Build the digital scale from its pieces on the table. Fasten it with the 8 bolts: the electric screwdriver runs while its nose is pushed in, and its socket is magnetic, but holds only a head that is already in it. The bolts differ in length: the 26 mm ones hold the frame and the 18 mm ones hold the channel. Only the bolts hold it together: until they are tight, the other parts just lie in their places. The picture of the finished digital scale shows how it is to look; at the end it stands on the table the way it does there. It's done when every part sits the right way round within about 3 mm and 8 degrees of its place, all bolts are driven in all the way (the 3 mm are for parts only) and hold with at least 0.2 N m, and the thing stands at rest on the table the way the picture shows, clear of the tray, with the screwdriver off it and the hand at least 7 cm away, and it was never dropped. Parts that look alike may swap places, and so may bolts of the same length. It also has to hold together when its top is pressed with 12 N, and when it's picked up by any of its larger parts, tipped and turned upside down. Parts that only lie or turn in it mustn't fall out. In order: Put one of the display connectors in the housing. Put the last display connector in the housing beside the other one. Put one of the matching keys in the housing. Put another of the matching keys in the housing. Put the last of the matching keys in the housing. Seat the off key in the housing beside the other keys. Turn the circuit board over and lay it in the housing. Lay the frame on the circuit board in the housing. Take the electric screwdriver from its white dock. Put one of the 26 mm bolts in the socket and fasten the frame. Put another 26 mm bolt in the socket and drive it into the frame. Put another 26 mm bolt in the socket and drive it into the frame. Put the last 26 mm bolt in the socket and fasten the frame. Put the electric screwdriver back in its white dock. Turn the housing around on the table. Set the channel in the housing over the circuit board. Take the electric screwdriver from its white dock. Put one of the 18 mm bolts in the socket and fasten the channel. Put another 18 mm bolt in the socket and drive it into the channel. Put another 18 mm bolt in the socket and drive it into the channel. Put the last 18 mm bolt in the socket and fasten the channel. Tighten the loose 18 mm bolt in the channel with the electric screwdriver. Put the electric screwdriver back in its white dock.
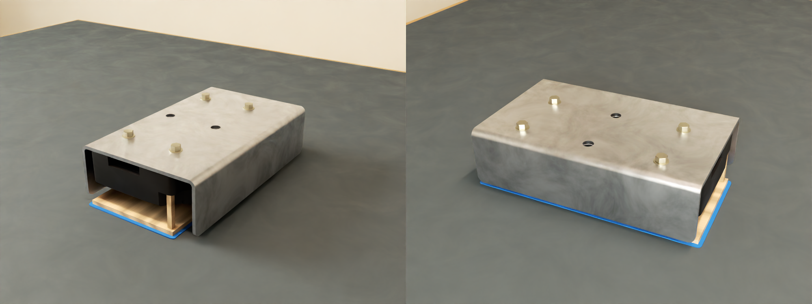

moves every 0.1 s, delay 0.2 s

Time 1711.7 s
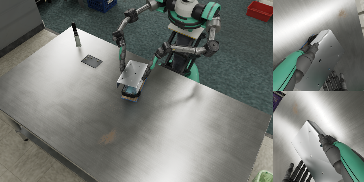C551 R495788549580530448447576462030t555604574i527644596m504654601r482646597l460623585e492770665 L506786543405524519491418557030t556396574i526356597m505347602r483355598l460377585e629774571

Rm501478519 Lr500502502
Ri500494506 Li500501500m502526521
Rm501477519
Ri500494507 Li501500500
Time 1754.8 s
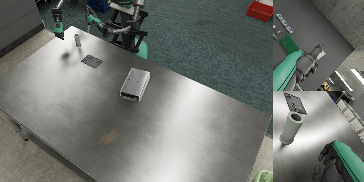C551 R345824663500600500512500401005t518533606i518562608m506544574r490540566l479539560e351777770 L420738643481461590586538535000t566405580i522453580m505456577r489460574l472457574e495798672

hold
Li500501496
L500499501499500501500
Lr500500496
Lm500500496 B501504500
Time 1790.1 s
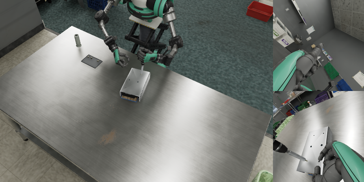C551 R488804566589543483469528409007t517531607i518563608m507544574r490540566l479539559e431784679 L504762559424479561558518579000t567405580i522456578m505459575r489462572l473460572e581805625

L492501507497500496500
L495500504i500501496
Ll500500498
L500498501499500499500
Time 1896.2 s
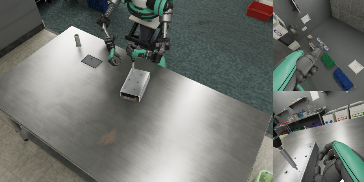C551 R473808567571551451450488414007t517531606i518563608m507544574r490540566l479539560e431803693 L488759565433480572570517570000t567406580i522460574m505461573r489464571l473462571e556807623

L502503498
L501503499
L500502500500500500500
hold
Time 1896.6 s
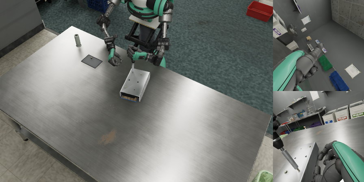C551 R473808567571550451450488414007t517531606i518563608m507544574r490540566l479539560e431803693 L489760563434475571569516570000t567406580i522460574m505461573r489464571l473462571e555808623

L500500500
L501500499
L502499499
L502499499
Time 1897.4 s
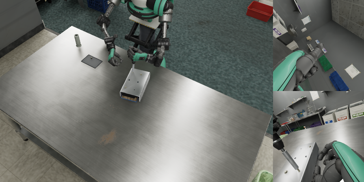C551 R473808567571550451450488414007t517531606i518563608m507544574r490540566l479539560e431803693 L490761562434474571569516570000t567406580i522460574m505461573r489464571l473462571e555807623

L500500502497500498500
L498500504496500498500
L497501506495500497500
L495501509494500496500
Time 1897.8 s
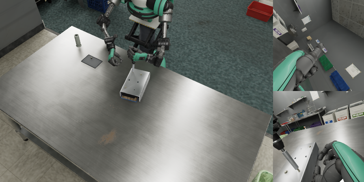C551 R473808567571550451450488414007t517531606i518563608m507544574r490540566l479539560e431803693 L489761563434477571569516570000t567405580i522460574m505461573r489464571l473462571e556807623

L494501510494500497500
L493501510494500497500
L494501510495500497500
L496500507m500499495
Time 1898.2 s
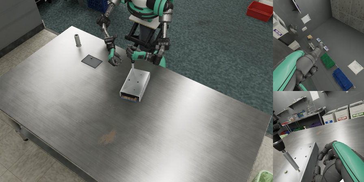C551 R473808567571550451450488414007t517531606i518563608m507544574r490540566l479539560e431803693 L486763567433484572570518569000t567405580i522460574m505461573r489464571l473462571e556809624

hold
hold
hold
hold
hold
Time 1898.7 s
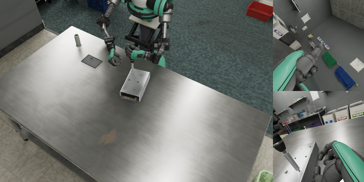C551 R473808567571550451450488414007t517531606i518563608m507544574r490540566l479539560e431803693 L485763568433486573570518569000t567406580i522460574m505461573r489464571l473462571e556809624

L500501501
L500503501
L500505500
L500505500
L500505501
L500506501
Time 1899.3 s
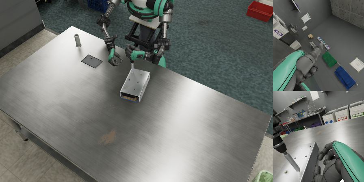C551 R473808567571551451450488414007t517531606i518563608m507544574r490540566l479539560e431803693 L485765568433486573570518569000t567405580i522460574m505461573r489464571l473462571e556810625

L500506500
L500505499
hold
L500505499
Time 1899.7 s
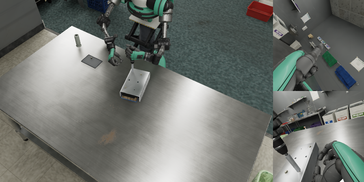C551 R473808568571550451450488414007t517531606i518563608m507544574r490540566l479539560e431803693 L486766569433487573570519569000t567406580i522460574m505461573r489464571l473462571e556810625

L500505499500500500500
L500505498
L500505498
L500505498
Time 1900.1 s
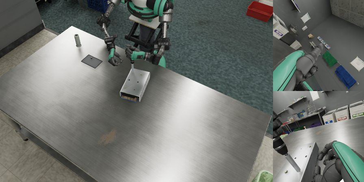C551 R473808568571550451450488414007t517531606i518563608m507544574r490540566l479539560e431803693 L486766569432488573570519568000t567406580i522460574m505461573r489464571l473462571e556810625

L500505498
hold
L500506498
hold
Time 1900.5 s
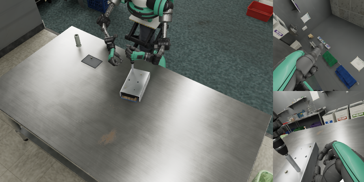C551 R473808568571550451450488414007t517531606i518563608m507544574r490540566l479539560e431803693 L486767569432488573570519569000t567406580i522460574m505461573r489464571l473462571e557810625

hold
hold
L500506498
hold
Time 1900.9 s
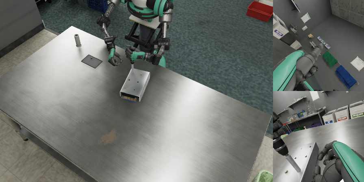C551 R473808568571550451450488414007t517531606i518563608m507544574r490540566l479539560e431803693 L486767569432488573570519569000t567406580i522460574m505461573r489464571l473462571e556810625

hold
hold
L499506498
hold
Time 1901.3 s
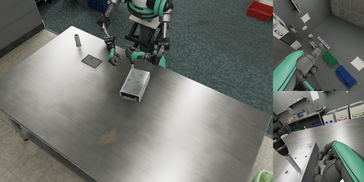C551 R473808568571550451450488414007t517531606i518563608m507544574r490540566l479539560e431803693 L486767569432488573570519569000t567406580i522460574m505461573r489464571l473462571e557810626

L500506499
hold
hold
L500506498
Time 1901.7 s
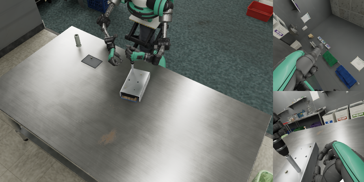C551 R473808568571550451450488414007t517531606i518563608m507544574r490540566l479539560e431803693 L486767569432488573570519569000t567406580i522460574m505461573r489464571l473462571e557810626

hold
hold
L500506498
hold
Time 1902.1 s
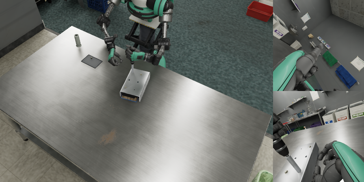C551 R473808568571550451450488414007t517531606i518563608m507544574r490540566l479539560e431803693 L486768569432488573570519568000t567406580i522460574m505461573r489464571l473462571e557810626

hold
hold
hold
hold
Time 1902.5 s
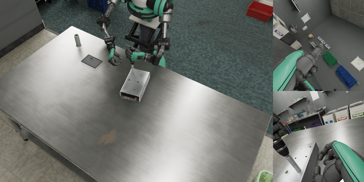C551 R473808568571550451450488414007t517531606i518563608m507544574r490540566l479539560e431803693 L486768569432488572570519569000t567406580i522460574m505461573r489464571l473461571e557810626

hold
Le492502503
hold
L499503498
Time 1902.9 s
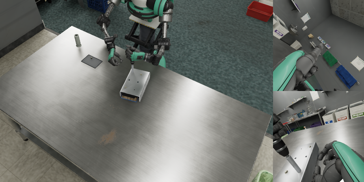C551 R473808568571550451450488414007t517531606i518563608m507544574r490540566l479539560e431803693 L486768569432488573570519569000t567406580i522460574m505461573r489464571l473462571e555810626

L499499498
L500496498
L500494498
L500490499
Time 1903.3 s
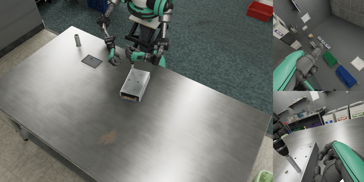C551 R473808568571550451450488414007t517531606i518563608m507544574r490540566l479539560e431803693 L485767569432488573570519569000t567406580i522460574m505461573r489464571l473462571e555810626

L500485500
L500483501
L499485501
L499490501
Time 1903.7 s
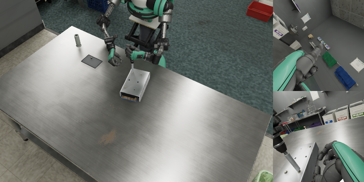C551 R473808567571550451450488414007t517531606i518563608m507544574r490540566l479539560e431803693 L485763568433487573570518569000t567406580i522460574m505461573r489464571l473462571e554809624

L500496501
hold
hold
hold
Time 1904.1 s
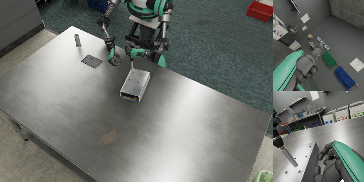C551 R473808567571550451450488414007t517531606i518563608m507544574r490540566l479539560e431803693 L485759568433487573570519569000t567406580i521460574m505461573r489464571l473462571e554808624

hold
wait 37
R497497503502500501500 L500497501
R490492508507499501500 L500494501
R481486513513498502500 L500490501
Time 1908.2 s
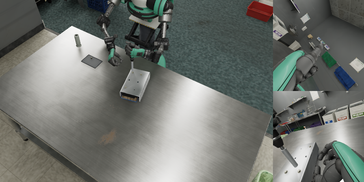C551 R473808568571551452450489414007t517531606i518563608m507544574r490540566l479539560e430803693 L485759568433487573570519569000t567406580i521460574m505461573r489464571l473462571e554808624

R473481518520497503500 L499486502500500500500
R466478522524497504500 L498483503501500500500
R463475525526497505500 L496480504502500501500
R462477527526498505500 L494478505502499502500
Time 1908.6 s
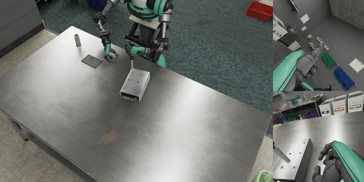C551 R461802575570565470452510413007t517531606i518563608m507544574r490540566l479539560e421792692 L485754569433486573570518569000t567406580i521460574m505461573r489464571l473462571e553807622

R462482529525501507500 L492477506502499502500
R462489530524504509500 L492477506502499501500
R461496531522507511500e488472501 L493477505503499501500
R461503532520510513500t500501500i500499500 L493477505503500502500
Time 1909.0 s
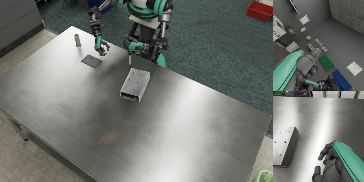C551 R444795588562578495448536423007t517531606i518563608m507544574r490540566l479539560e415779690 L481744571432481571569517570000t567406580i521460574m505461573r489464571l473462571e551805621

R462510532516514515500 L491476505503500502500
R465517531513516517500 L489477506503499502500
R469523529509517518500 L488478505504498503500
R473527527506518519500 L488481504506498504500
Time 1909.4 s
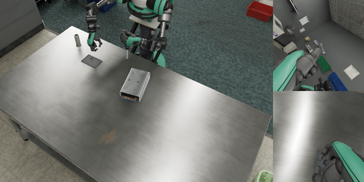C551 R427799602544590504426539445006t517532606i518562608m507544574r490540566l479539560e410773694 L477734573433475570568516571000t567406580i521460574m505461573r489464571l473462571e548803620

R477531526504518520500 L486487502508499505500
R479532524503518520500 L485495499508499506500e494505505
R480534521502518519500e497508509 L488504497507498505500
R482533516501515516500 L493509496506498504500e502508506
